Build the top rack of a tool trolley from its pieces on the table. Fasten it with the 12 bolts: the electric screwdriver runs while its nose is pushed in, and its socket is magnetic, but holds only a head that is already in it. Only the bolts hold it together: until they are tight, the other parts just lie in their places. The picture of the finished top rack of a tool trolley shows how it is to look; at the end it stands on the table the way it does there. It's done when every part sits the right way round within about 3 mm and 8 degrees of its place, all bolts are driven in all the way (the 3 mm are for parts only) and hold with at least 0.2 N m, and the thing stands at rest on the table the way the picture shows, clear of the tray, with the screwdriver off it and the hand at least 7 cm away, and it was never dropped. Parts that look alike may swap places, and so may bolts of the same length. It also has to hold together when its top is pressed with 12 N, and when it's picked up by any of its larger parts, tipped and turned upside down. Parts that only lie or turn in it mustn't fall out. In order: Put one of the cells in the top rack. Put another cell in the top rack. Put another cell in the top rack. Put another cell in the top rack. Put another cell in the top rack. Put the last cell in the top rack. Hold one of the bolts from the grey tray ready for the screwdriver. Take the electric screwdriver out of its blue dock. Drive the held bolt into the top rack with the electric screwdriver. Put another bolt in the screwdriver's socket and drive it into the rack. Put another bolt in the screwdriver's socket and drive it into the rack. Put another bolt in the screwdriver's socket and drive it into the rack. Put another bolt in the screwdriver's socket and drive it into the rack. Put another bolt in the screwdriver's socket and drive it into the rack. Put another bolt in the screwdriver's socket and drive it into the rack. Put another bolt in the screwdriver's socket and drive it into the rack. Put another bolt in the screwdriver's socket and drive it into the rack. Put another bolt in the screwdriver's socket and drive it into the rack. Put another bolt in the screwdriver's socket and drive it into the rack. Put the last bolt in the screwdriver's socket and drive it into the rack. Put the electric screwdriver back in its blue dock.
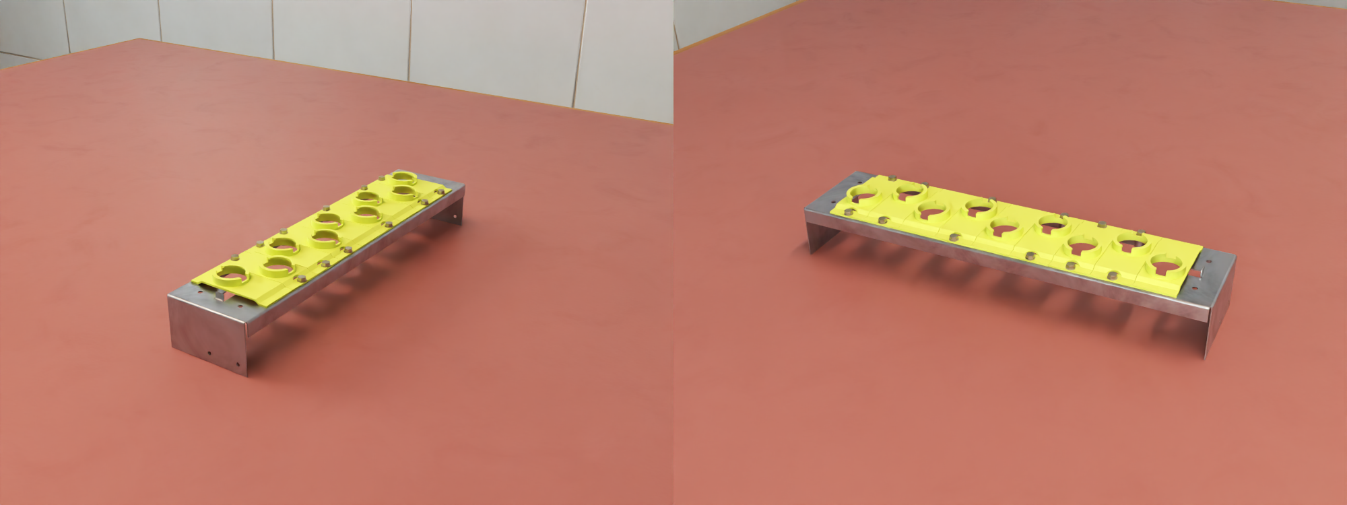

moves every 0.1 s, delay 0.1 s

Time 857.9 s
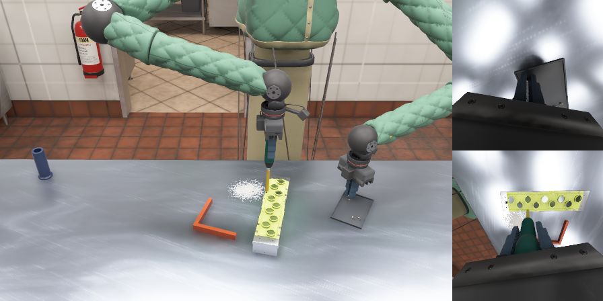C535 R531680496500600498499498400034e415590531 L600726503500600500548500412007e709638558

R498499500
R499500499
hold
R501500500
R501498501
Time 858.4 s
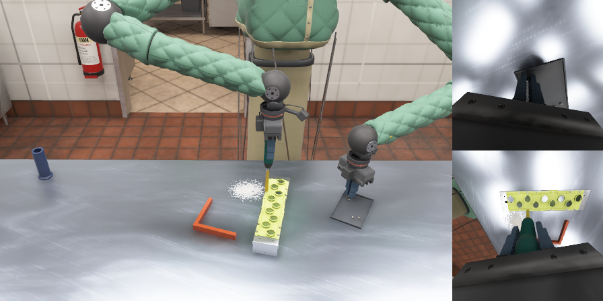C535 R531681496500600499499499400034e415591531 L600726503500600500548500412007e709638558

R501497502 L500499501
R500499502
R500501501
hold
R500499501
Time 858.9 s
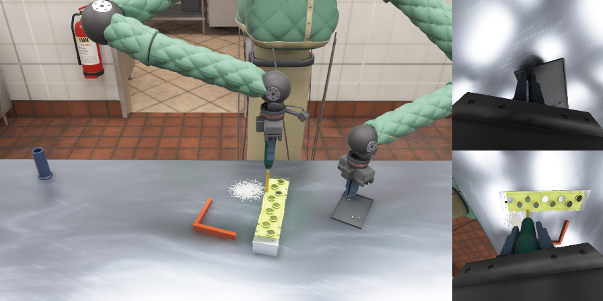C535 R531682496500600499499499400034e415591531 L600726503500600500548500412007e709638558

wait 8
L500499500
R500501501 L502499499
R500503501 L504499497
R500504501 L507498494
L509498491
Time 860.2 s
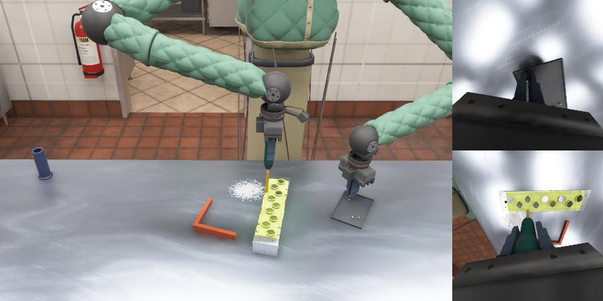C535 R531682496500600499499499400034e415591530 L601726502500600500548500412007e709637558

L511499489
R500502502 L512499489
L511499490
R500502501 L509499491
L506499494
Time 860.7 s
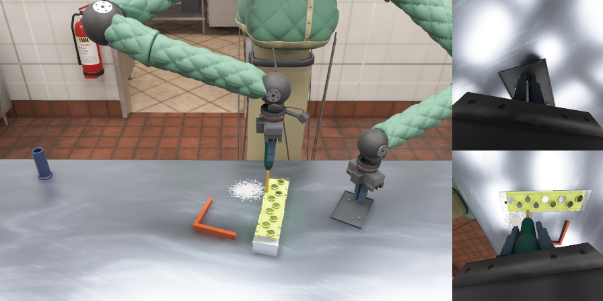C535 R531683496500600499499499400034e415592530 L606726497500600500548500412007e710635559

L503499497500500500504
hold
R500502502
hold
L500499501
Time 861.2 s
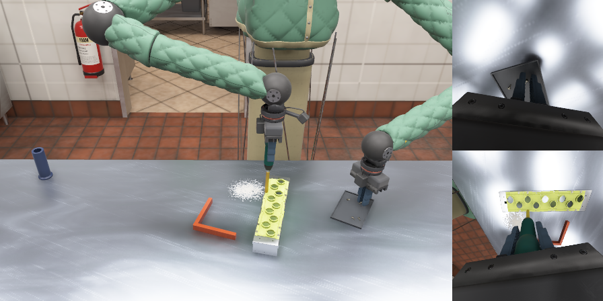C535 R531683496500600499499499400034e415592530 L608726495500600500548500413011e711635559

hold
R500502501
hold
hold
hold
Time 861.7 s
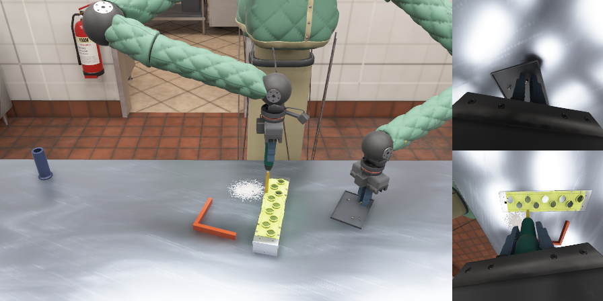C535 R531683496499600499499499400034e415592530 L608726495500600500548500413011e711635559

hold
R499502501
hold
hold
R500502501
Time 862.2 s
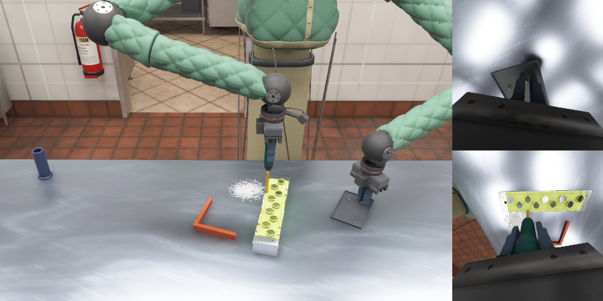C535 R531683496500600499499499400034e415592531 L608726495500600500548500413011e711635559

hold
R500503502
hold
R500502501
hold
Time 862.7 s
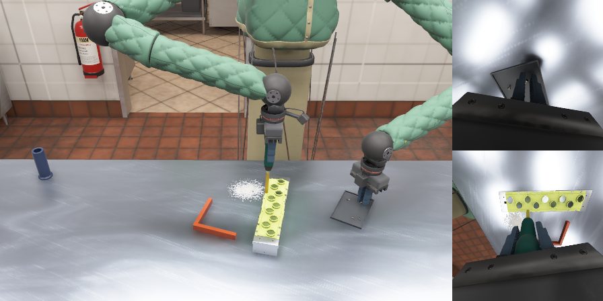C535 R531683496500600499499499400034e415592530 L608726495500600500548500413011e711635559

hold
hold
hold
hold
hold
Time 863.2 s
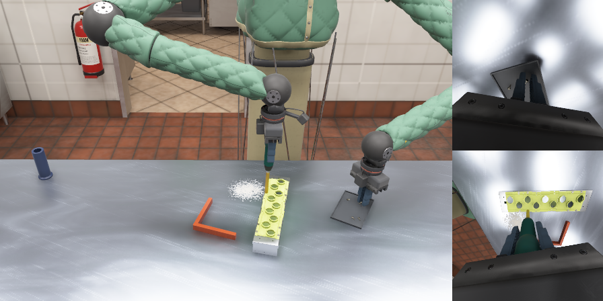C535 R531683496500600499499499400034e415592530 L608726495500600500548500413011e711635559

hold
hold
hold
hold
hold
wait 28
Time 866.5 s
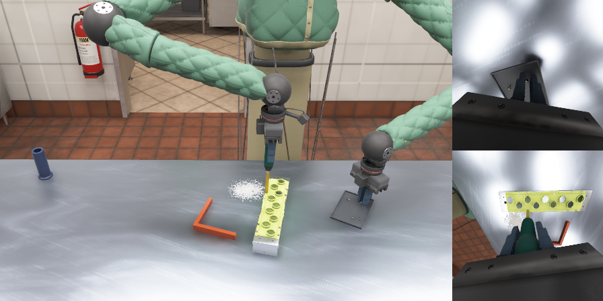C535 R531683496500600499499499400034e416592530 L608726495500600500548500413011e711635559

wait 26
R500501502499500499500 L499499501500501500500
L497499501500503500500
R500500503498500500500 L495498500500506500500
R501499506496500500500 L494498500500509500500
R502499510493500501500 L494498499500511500500
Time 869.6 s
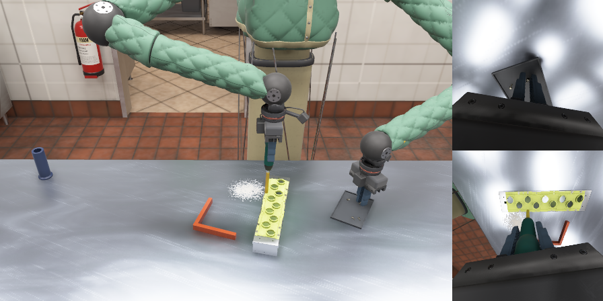C535 R531683497499600497499497400034e415592530 L607726495500600500543500410011e710635558

R502499513490500501500 L494499499500512500500
R503501516488500502500 L493498498500511500500
R503502518487500503500 L494498499500510500500
R503503518487500503500e508507495 L495499499500507500500
R503504518488500503500 L497500500500504500500e495500494
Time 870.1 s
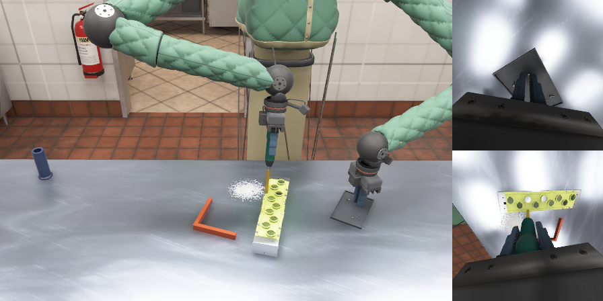C535 R533684504494596474500473404034e416594530 L604726494500600501525500403011e708634555

R504503517489500502500
R504502515490500502500 L499499501
R503500512492500501500
R502496510495500501500
R500493506
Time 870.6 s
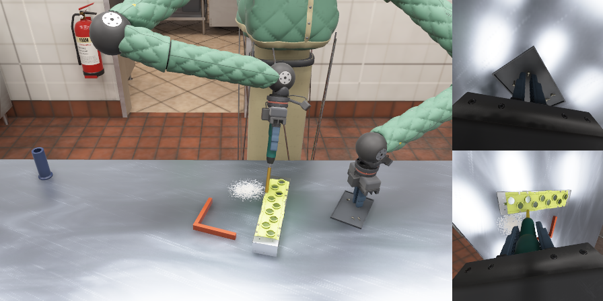C535 R535685510491590458501458409034e420598529 L603726494500600501523501403011e708634554

R500491503499500500500
R500491502
R500492502500500500500
hold
R499497501
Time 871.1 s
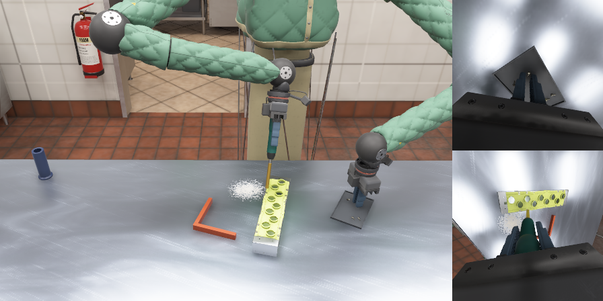C535 R535682511491590458501458409034e420597528 L603726494500600501523501403011e708634554

L500499501500500500490
hold
hold
L499499501
hold
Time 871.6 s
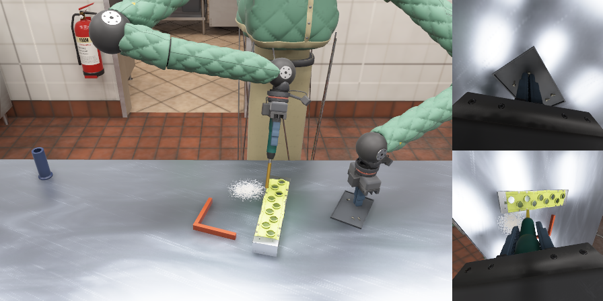C535 R535682511491590458501458409034e420597528 L603726494500600501523501403002e708634554

hold
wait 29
R500497500500500499500 L500498501
R501494497501501497500 L500496501
R501491492503502492500 L499492501499498501500
R502488487505503488500 L497487500500495501500
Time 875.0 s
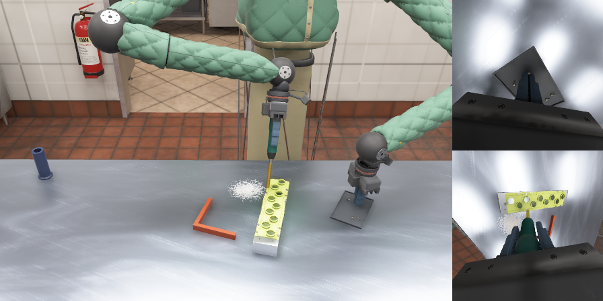C535 R535680509494591460498459409034e417596530 L603725494500600500524500403002e708633554

R502485482507504484500 L494484499500488503500
R502483479508505482500 L490482497501481504500
R502483476509505481500e478493518 L488483496501473506500
R503484476509505481500 L486485495502467507500
R503485475510505481500 L487487494504463508500
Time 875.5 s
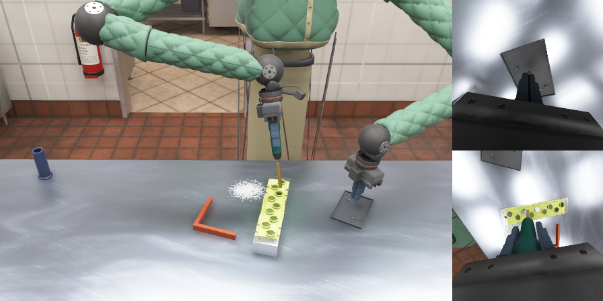C535 R537674498520594473480477405034e406593539 L599718492491600501558505419002e709635557

R502486476510506481500 L486487493505463508500e494511503
R503489477511506481500 L486488494506464508500
R504491477512505481500 L485488494507463508500
R506493476512505481500 L485490494508463509500
R506493475511505483500 L485490493508465508500
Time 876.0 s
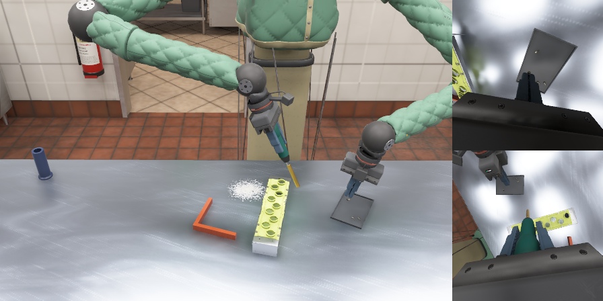C535 R539669487546588487469502405034e401594544 L592712488478597502592522467002e707640559

R506495478510504485500e505512498 L485491493510465508500
R505496482509503487500 L484491493511464508500e488515502
R504497488507503490500 L484491493512464508500
R502498493505502494500 L485491493513465508500
R501498497502501497500 L485491494515466509500
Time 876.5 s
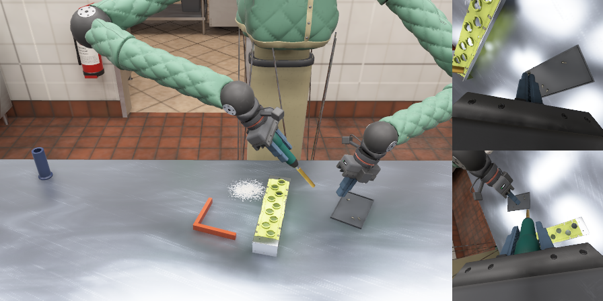C535 R541668477564576498466526410034e401600546 L583708483462592501585535538002e702649563

L485490493515466508500
L485490493516467508500
L484490493517467508500e484515500
L484490493518467508500
L485489493519468508500
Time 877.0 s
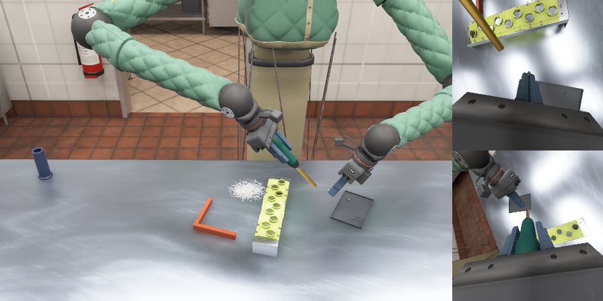C535 R541668477565576498466527410034e402600546 L575703479448585501542525587002e696657565

L486490494519471508500
L488490495517474507500
L491493497513481505500
L494495498509488504500
L497496499505494502500
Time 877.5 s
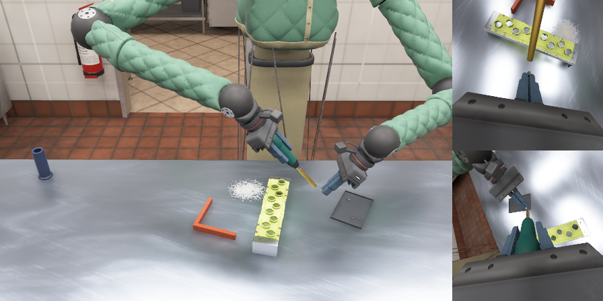C535 R541668477565576498466527410034e402600546 L569700476438579501503501600002e691663568

hold
L501498501500499500500
L501499501
hold
hold
hold
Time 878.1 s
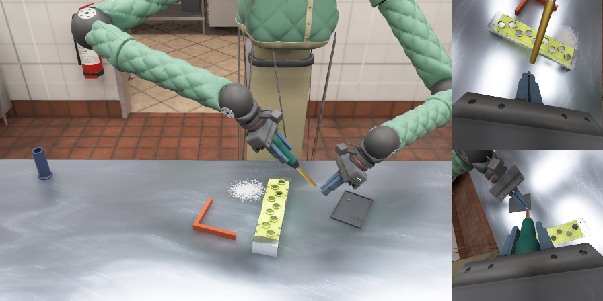C535 R541668477565576498466527410034e402600546 L569700476438578500500500600002e690663568

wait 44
R502498502
R505500502
R508501501
R509502501
R509502501
R506503501 L501498501
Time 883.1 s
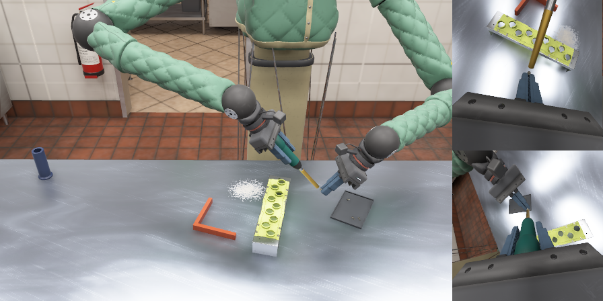C535 R544670477565576498466527410034e404601544 L569700476438578500500500600002e690663568

R505502501
R504502501
R504502502
R505502502
hold
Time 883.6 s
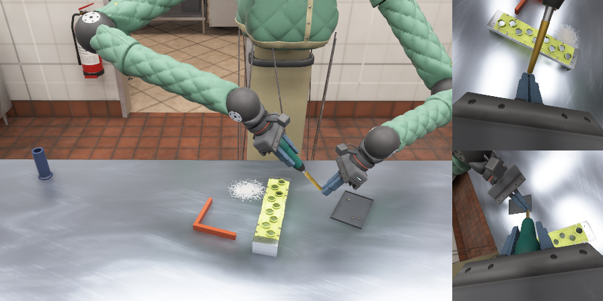C535 R546671477565576498466526410034e405602543 L570700476439579500500500600002e691663568

hold
hold
R502499502499499500500
R501499502494493500500
R501498502486483500500
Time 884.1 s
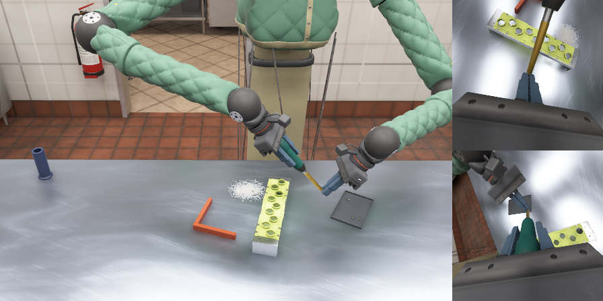C535 R546671477565576497467525409034e405602543 L570700476439579501500500600001e691663568

R501499503478474500500
R501499503472468500500e504506498 L499496501
R500500503471466500500
R500499502474470500500
R500499502480477500500
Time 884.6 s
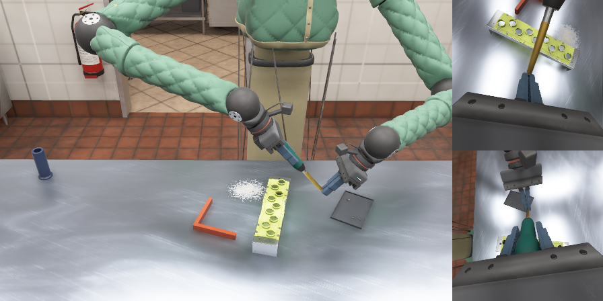C535 R546671477566575498509489401034e404603544 L570700476438579500500500600002e691663568

R499498502489487500500
R499497502
hold
hold
R500497501
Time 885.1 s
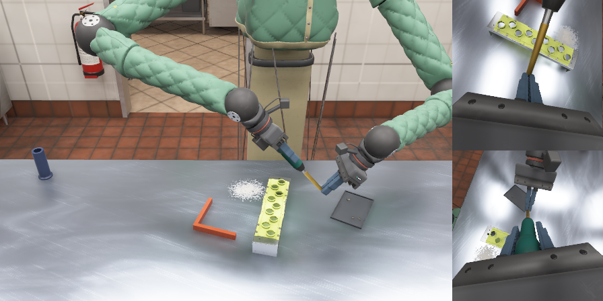C535 R545671477566575498529471409034e404605545 L569699476438578500500500600002e691663568

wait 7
L501499501500500500514
L500500501500500500508
hold
hold
L501498501
hold
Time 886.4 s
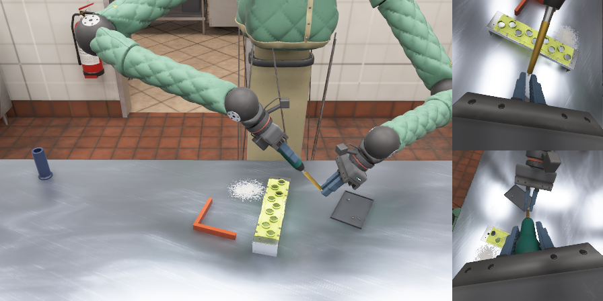C535 R545671477566575498530472409034e404604545 L569700476438578501500500600010e691663568

hold
R500497502 L501498501
R499496501 L503497501
R498495501500500501500 L507497502
R497493502500501503500 L512498505500500499500e506494500
R497493504502503506500 L519504512500500495500
R497492505503505510500 L526511520500499490500
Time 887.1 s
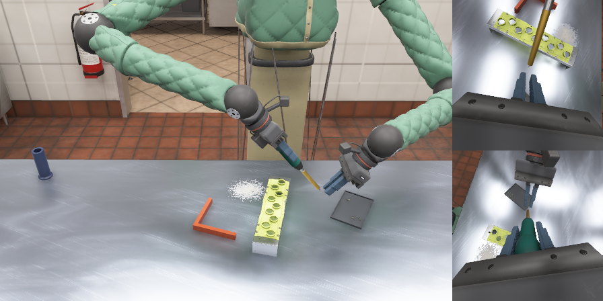C535 R544669478564577498529473408034e403603545 L573699477439579501500500600010e693662569

R498495507505507513500 L531520527501498484500
R499497508506508516500 L535526530501497477500
R501499508505509517500 L537529530501497472500
R502500507505510518500e524483474 L538530529501497470500
R502502507504510518500 L534527524501497473500
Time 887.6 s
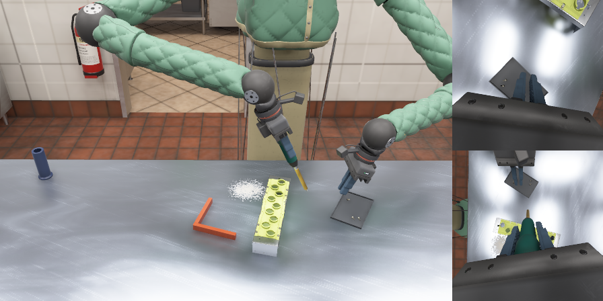C535 R543669481539592498520490403034e410593535 L591714492476597500495499600010e702656573

R503502508504510518500 L527522520501497478500
R503506509503510518500 L518517514500498485500
R503508507502510517500 L509510507500499492500
R503509507501509515500 L503505503
R503510507501508513500
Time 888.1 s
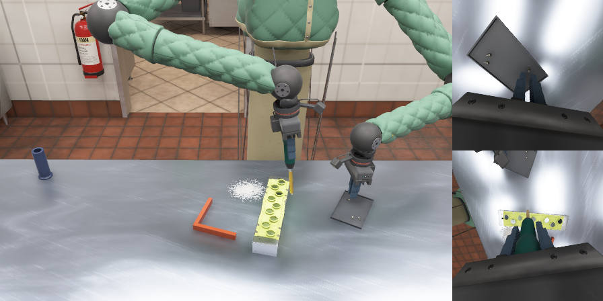C535 R544672484512599498505498400034e420589526 L600722498499600500492500600010e702656573

R501508505501505509500
R500506503500503505500
hold
R499500502
R499498501
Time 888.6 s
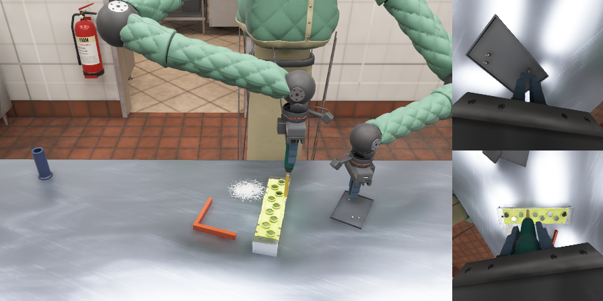C535 R545677485500600498499498400034e428589521 L600722498499600500492500600010e702656573

hold
hold
hold
hold
hold
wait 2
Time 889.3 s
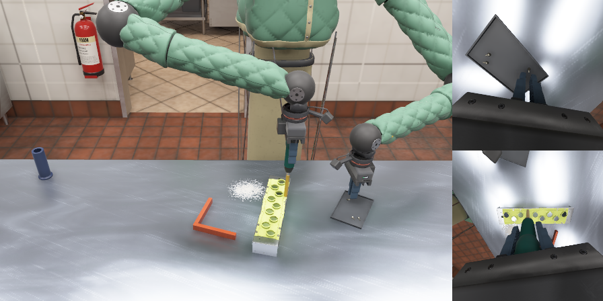C535 R545677485500600498499498400034e428589521 L600722498499600500492500600010e702656573

hold
hold
hold
hold
hold
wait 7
